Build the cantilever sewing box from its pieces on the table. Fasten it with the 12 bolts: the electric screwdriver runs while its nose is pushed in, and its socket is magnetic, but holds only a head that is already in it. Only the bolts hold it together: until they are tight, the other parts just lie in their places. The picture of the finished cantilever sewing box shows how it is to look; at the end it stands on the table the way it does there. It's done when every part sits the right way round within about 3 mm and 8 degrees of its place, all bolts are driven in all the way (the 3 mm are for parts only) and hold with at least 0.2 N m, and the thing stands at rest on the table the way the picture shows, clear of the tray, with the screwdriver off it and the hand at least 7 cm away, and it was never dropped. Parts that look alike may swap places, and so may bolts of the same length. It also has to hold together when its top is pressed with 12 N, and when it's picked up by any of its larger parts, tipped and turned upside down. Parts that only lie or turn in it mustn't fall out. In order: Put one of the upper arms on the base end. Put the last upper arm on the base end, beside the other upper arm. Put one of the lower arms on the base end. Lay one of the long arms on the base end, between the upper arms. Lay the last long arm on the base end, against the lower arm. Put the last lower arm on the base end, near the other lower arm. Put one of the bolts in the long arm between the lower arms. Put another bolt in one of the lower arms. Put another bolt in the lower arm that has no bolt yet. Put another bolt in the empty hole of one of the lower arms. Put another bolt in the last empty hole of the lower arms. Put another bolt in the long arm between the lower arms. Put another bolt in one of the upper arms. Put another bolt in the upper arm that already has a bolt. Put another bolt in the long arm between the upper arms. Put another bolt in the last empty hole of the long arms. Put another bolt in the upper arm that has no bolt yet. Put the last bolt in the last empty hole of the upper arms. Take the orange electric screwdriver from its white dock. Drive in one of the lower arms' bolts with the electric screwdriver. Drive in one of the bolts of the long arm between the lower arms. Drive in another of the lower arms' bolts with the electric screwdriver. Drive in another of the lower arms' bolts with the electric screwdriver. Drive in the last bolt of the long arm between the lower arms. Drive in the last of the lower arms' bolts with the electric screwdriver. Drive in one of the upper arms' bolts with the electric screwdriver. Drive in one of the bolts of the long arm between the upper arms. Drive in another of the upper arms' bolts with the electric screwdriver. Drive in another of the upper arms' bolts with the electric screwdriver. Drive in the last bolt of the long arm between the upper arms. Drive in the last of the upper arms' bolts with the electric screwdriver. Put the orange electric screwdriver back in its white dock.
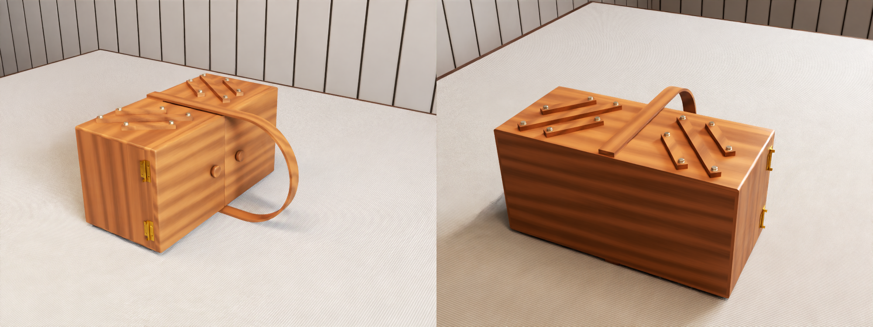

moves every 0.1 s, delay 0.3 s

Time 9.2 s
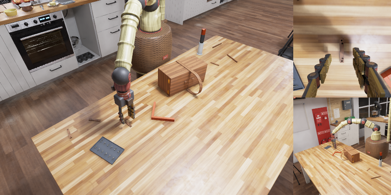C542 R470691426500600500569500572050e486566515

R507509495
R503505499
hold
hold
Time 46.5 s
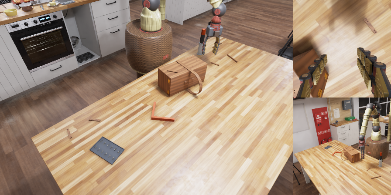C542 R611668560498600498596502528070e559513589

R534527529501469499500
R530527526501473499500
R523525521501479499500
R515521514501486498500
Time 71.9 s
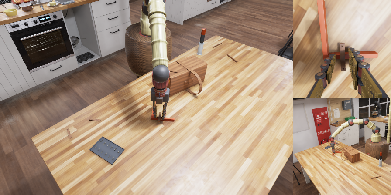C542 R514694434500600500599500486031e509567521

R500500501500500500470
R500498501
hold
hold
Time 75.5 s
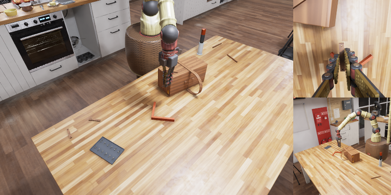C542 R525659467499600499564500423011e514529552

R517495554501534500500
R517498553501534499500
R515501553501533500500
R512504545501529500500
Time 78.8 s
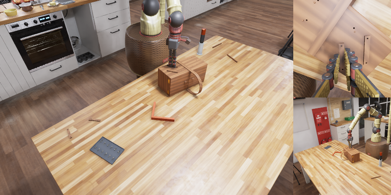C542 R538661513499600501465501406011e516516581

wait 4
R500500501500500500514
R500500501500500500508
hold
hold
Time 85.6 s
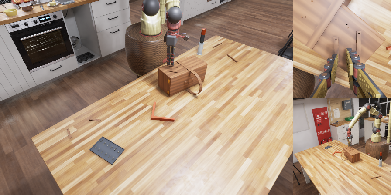C542 R534654510500600501466501406019e514514583

R454508469500497501500
R454509471499497501500
R454511474499497501500
R453513475499497501500
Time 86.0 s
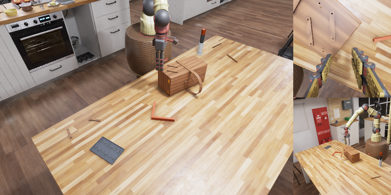C542 R516655497500600501469501405049e509516576

R452514473499497501500
R451515470499497501500
R452515469499497501500
R452515471499497501500
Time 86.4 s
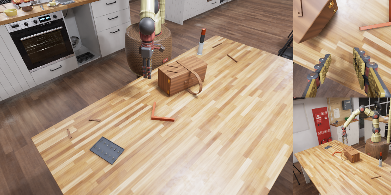C542 R498660486500600502473501404051e502521565

R452514471499497501500
R452513471499497501500
R453513470499497501500
R453513470499497501500
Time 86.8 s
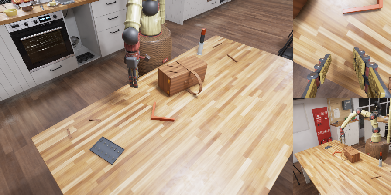C542 R478667473500600502477502403051e493529553

R455513470499497501500
R457512469499497501500
R457512468499497501500
R455511468499497501500
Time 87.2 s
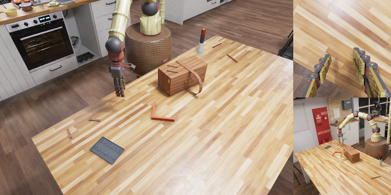C542 R459672460500600502481502402051e483540542

R453512469499497501500
R452513470498497501500
R456515473
R463517477499498501500
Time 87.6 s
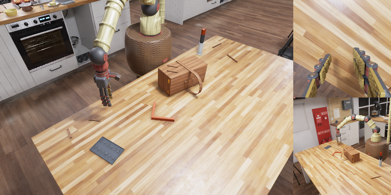C542 R441678447500600502485502401051e473554532

R474518483
R484517490499499501500
R493512496
R498507499
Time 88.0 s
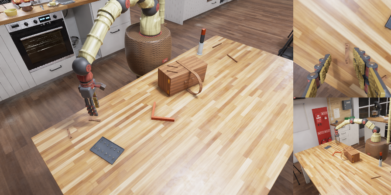C542 R424685436500600502488502401051e463571525

R500503500
R501501501
hold
hold
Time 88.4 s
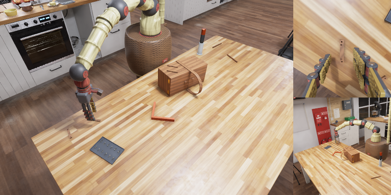C542 R421690434500600501489501401051e461580522

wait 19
R500498502500500500476
R498499502
R495501502
R490504504499501500500
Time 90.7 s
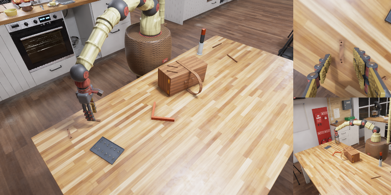C542 R421690434499600501489501401051e461580522

R485507505499502500500
R484509506500502500500
R488510504500502500500
R493508502
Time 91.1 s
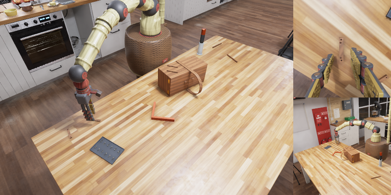C542 R418692434499600501488501401035e460582522

R497505502
R499501502
hold
R500498502
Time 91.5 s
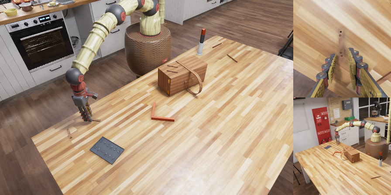C542 R414697435500600501486501401027e457587522

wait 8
R500499502
R500500502
R500502502
R500502502
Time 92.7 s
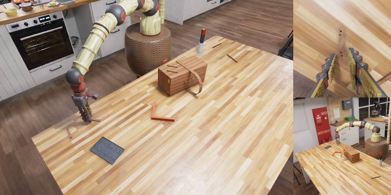C542 R413697435499600501486501401027e457587522

R500501502
R499500502
R500500502
R500500503
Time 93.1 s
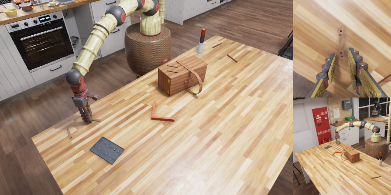C542 R413698435499600501486501401027e456588522

R500500503
hold
R500500502
R500500502500500500474
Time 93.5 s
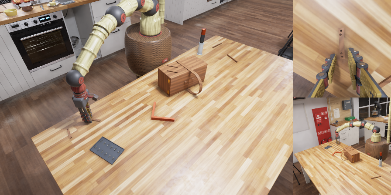C542 R413699436499600501486501401027e456588522

R500498502
hold
hold
hold
hold
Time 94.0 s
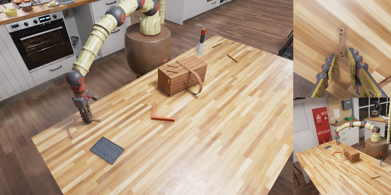C542 R413699436499600501486500401027e456589522

hold
hold
hold
hold
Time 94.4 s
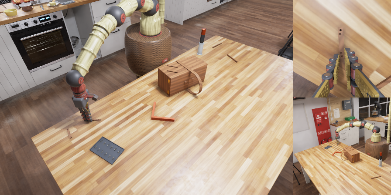C542 R413699436499600501486501401011e456588522

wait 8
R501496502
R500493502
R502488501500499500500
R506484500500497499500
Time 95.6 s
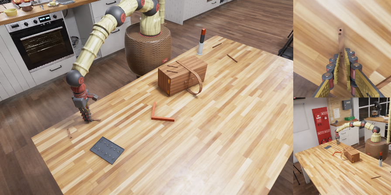C542 R413699436499600501486501401011e456588522

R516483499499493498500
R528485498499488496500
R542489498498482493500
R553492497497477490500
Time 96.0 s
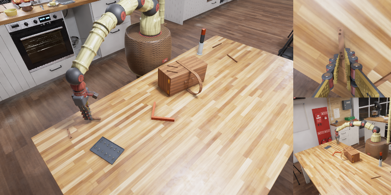C542 R414695435500600501489501401012e457586522

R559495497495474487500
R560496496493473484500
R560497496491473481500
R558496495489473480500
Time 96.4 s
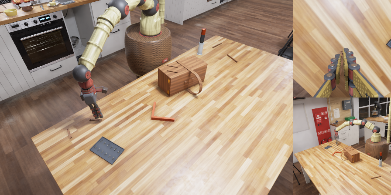C542 R432692434510599498515497401000e462579522

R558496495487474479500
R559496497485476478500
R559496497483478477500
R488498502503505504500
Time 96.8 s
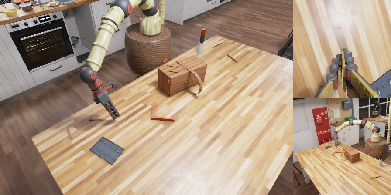C542 R456691431535593495547477415000e465578522

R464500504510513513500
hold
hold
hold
